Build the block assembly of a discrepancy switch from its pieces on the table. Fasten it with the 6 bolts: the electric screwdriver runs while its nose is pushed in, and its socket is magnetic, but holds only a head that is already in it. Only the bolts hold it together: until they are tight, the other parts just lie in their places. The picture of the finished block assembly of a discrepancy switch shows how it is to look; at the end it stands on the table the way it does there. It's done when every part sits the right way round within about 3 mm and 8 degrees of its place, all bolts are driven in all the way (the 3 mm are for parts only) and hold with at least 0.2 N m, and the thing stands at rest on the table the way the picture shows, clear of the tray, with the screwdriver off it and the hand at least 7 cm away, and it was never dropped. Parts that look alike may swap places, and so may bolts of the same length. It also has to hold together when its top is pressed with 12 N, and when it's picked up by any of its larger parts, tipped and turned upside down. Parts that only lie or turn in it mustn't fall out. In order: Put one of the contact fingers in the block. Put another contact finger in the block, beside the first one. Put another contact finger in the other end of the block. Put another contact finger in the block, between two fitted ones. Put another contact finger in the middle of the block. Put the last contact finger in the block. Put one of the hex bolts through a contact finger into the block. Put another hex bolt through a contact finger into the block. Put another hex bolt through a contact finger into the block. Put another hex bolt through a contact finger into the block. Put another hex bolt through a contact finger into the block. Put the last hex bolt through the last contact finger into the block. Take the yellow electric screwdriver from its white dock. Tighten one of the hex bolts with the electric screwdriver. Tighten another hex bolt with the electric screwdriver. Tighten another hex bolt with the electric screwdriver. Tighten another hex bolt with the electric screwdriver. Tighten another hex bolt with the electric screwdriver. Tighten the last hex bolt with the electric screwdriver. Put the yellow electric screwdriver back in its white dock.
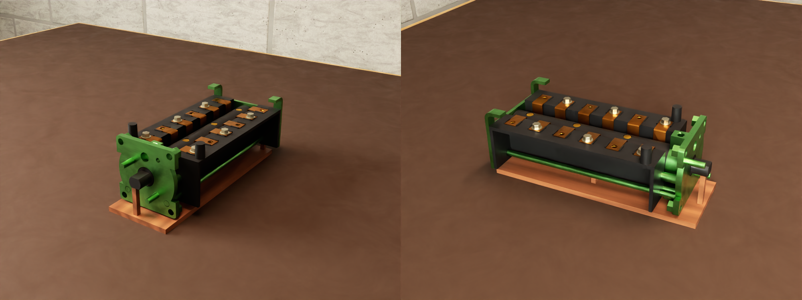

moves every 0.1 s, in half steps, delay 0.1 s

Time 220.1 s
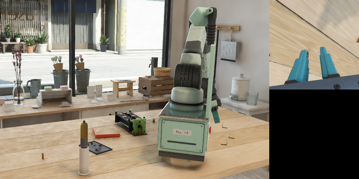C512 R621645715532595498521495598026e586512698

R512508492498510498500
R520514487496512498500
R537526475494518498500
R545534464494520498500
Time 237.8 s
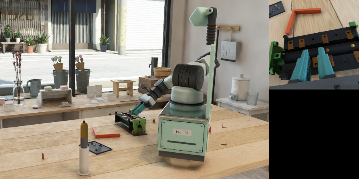C512 R503641733437571470457500590019e594550714

R494504498526500447500
R496504498524500449500
R496502498522500453500
R496502498520500459500e373436471
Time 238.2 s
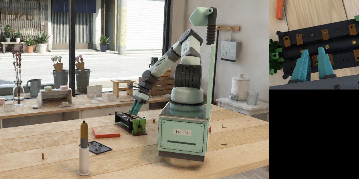C512 R502642732469594485456500590019e564526711

R496502498519500463500
R498504498515500469500
R496502498511500476500
R498504500507500484500
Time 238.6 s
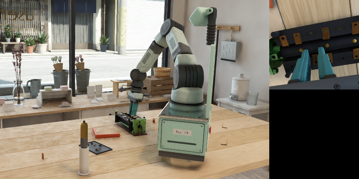C512 R501643732493600497456500590019e544519705

R498506498506500490500
R500506498504500494500
hold
hold
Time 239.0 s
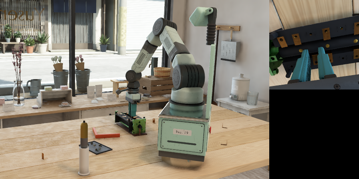C512 R501644732500600501456499590019e539518703

hold
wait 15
R498504500
R498510498
R498512498
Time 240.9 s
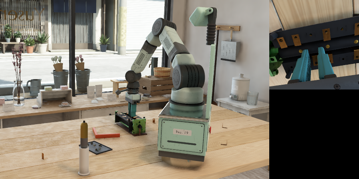C512 R501645732500600501457499590019e538519704

R500508500
R500506500
R500504500
R500504500
